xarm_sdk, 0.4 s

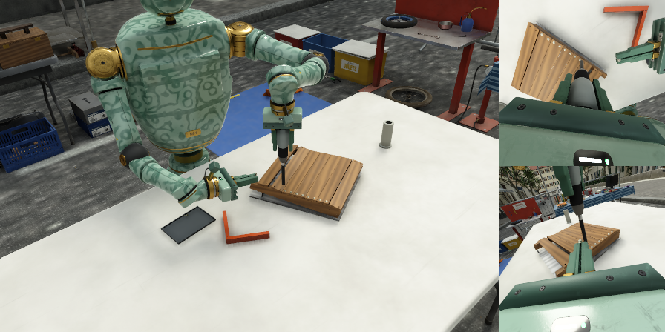R 519 82 142, 0 99 -11, 100 0 0, 2. L 525 183 230, 0 0 -100, -50 -87 0, 36. Base. Camera 1468 -292 893, -77 30 -57, 40 92 -6
right.set_servo_cartesian([519.5, 81.5, 141.9, 179.4, -83.6, 90.8])
right.set_gripper_position(14)
left.set_servo_cartesian([524.7, 182.6, 229.8, 179.9, 0.0, -30.0])
left.set_gripper_position(281)
base.move(0.0, 0.0, 0.0)

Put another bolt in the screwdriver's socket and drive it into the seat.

right.set_servo_cartesian([519.3, 81.2, 142.0, 179.1, -83.6, 91.1])
right.set_gripper_position(0)
left.set_servo_cartesian([522.0, 131.8, 288.4, 179.9, 0.1, -30.0])
left.set_gripper_position(203)
